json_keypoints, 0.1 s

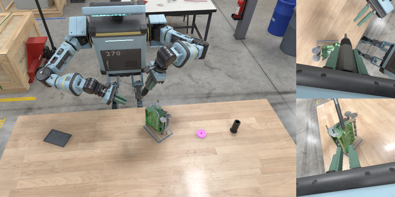R 456 10 260, 16 85 -51, 98 -20 -2, 15. L 486 151 404, -7 -39 -92, -93 -30 20, 31. Base. Camera 1338 77 1191, -69 6 -72, 9 100 0
{"right": {"points": [436.9, -91.9, 321.2, 439.1, 13.2, 260.6, 473.3, 6.2, 259.9]}, "left": {"points": [494.5, 197.7, 513.7, 462.6, 143.3, 408.5, 509.9, 158.6, 398.5]}, "base": [0.0, 0.0, 0.000]}

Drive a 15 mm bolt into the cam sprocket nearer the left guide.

{"right": {"points": [429.3, -121.5, 317.6, 438.9, -18.2, 254.9, 472.0, -29.0, 251.9]}, "left": {"points": [506.9, 220.7, 524.7, 492.4, 187.9, 409.8, 511.1, 194.5, 407.3]}, "base": [-0.1, 0.0, 0.000]}
